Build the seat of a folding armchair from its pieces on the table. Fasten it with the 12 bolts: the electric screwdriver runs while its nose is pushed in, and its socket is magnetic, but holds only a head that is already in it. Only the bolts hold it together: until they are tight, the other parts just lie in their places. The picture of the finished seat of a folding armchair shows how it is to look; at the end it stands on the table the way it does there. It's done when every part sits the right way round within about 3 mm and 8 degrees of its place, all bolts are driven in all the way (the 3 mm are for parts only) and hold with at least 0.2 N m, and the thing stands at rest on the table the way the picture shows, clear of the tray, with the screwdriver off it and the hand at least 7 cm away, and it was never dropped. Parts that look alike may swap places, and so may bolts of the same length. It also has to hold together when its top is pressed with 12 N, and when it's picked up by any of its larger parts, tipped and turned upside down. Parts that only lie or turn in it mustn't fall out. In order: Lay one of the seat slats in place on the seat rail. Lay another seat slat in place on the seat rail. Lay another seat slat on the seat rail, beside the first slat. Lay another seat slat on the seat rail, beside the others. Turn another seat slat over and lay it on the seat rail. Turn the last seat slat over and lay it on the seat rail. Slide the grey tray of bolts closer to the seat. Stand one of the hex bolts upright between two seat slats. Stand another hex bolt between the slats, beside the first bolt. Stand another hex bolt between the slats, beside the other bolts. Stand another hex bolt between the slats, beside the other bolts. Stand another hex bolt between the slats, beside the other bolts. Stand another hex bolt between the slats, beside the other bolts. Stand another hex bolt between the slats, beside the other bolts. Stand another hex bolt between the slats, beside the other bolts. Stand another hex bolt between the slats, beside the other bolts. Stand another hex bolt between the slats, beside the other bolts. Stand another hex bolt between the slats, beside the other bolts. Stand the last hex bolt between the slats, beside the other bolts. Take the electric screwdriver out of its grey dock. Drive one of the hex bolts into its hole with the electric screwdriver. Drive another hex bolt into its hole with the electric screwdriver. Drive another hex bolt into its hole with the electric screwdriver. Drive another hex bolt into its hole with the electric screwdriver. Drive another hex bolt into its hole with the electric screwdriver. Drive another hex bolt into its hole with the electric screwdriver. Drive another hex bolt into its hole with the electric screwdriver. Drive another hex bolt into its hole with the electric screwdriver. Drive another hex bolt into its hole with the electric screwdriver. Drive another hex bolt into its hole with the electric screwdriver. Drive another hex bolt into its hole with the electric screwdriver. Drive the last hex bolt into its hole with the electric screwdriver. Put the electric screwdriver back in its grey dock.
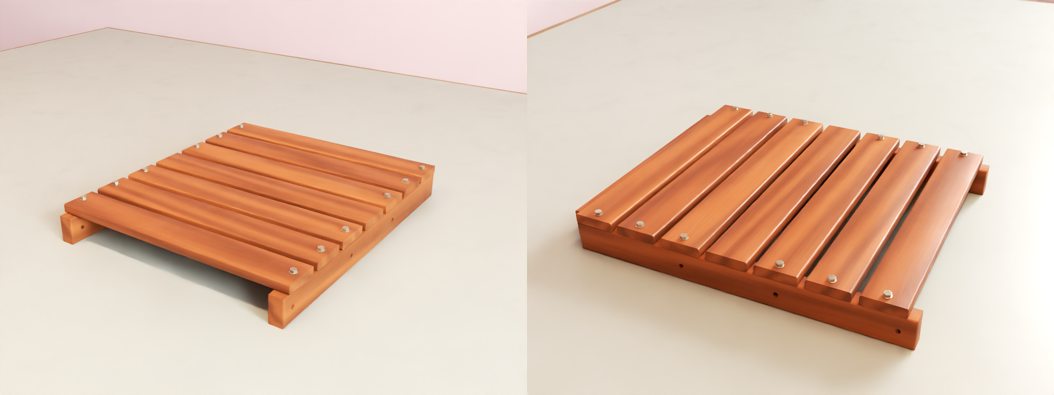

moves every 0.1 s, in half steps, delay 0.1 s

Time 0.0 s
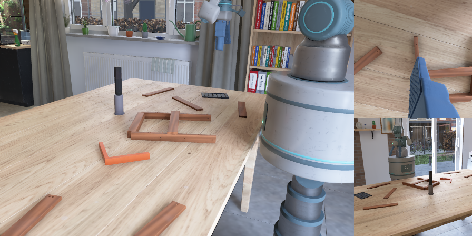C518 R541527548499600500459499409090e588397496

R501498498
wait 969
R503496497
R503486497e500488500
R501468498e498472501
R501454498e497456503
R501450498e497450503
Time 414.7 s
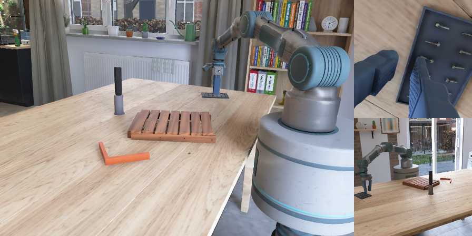C518 R555595645499600500504500600020e577502556

hold
hold
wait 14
R501498496500500500487
R501500496
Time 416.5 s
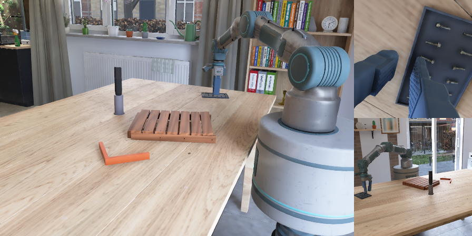C518 R555596645499600500504500600020e577502556

R502504494
R502506494501500502500
R502504494
R501504496
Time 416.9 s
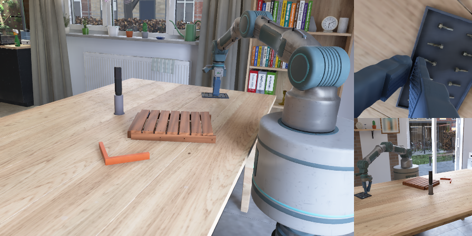C518 R555597644498600500504500600004e577501556

R501504498
R501506496
R501506496
R501506496
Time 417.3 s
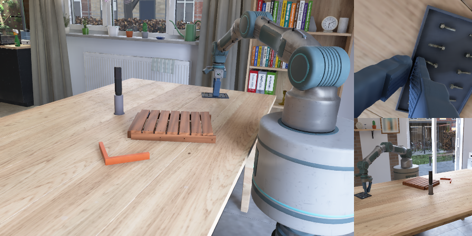C518 R555599644498600500504500600004e577502557

R501496496
hold
hold
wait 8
R502496494
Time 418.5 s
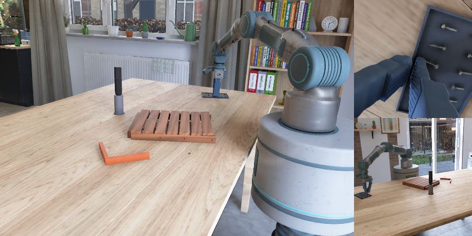C518 R555599644498600500504500600004e577502557

R502498494
R502500494
R499502496
R499504496
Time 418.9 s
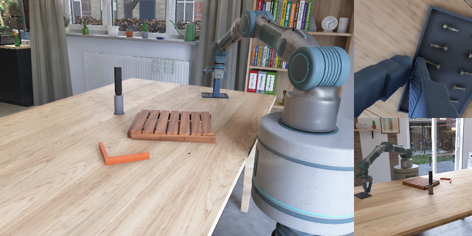C518 R555599644499600500504500600004e577501556

R499508496
R499510496
hold
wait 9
R499512489499498502500
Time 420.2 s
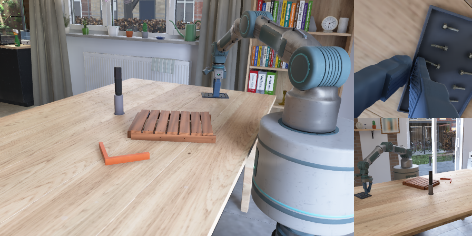C518 R555599644499600500504500600004e577502556

R501512482499494502500
R504512464498488501500
R509512444496482501500
R514512427496478499500
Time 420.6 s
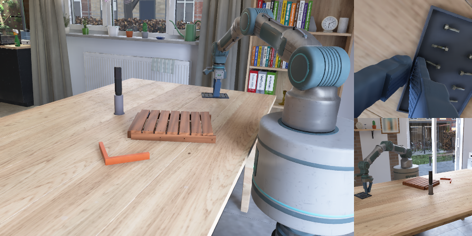C518 R555599641499600502498498600004e577494554

R518510420496476499500
R525510418496474501500
R530510421496474501500
R531512426494476498500
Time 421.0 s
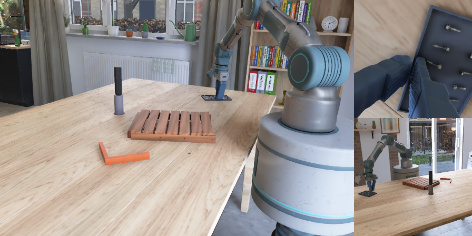C518 R559599628498600503480497598004e579480548

R530512427494478498500
R534512428494478498500
R539512428494480498500
R540512428494480498500
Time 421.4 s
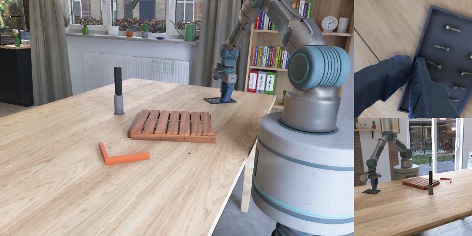C518 R564599615499600503464497593004e582471543

R542512431494478498500
R543512435494478498500
R544512439494480498500
R546510438494480498500
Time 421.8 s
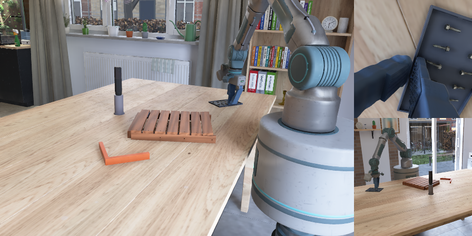C518 R572599604498600503450497586004e586464538

R550510437494478498500
R554512440494478498500
R555512444495478496500
R557512445497478497500
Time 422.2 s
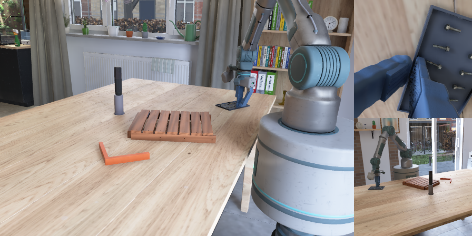C518 R581599595498600502437497577004e591459535

R560512446496478499500
R564512449495478496500
R565512452495478496500
R562512455497478497500
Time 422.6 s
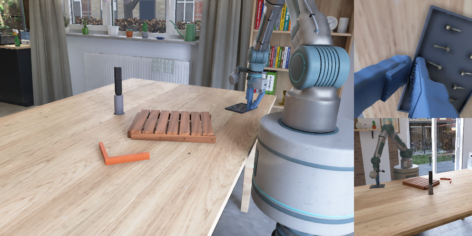C518 R592599586498600502425498566004e597455532

R564512455497478497500
R561512461497478497500
R557510466497482497500
R545510471497486497500
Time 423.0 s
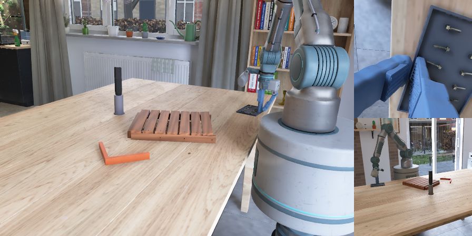C518 R603599580498600502416498554004e604453529

R531510477499490498500
R519510484
hold
hold
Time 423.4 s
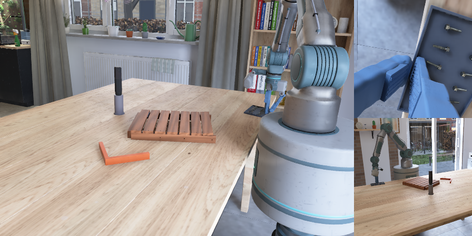C518 R608600578498600501413498549004e606453529

hold
hold
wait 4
R507500491
R504494493
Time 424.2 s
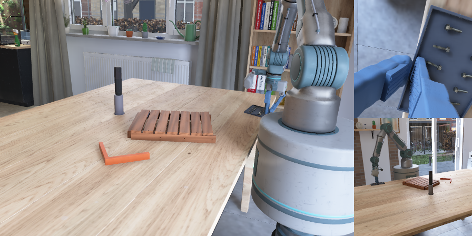C518 R608599578498600501413498549004e606453529

R502488494
R499478498
R498470499
R500472500
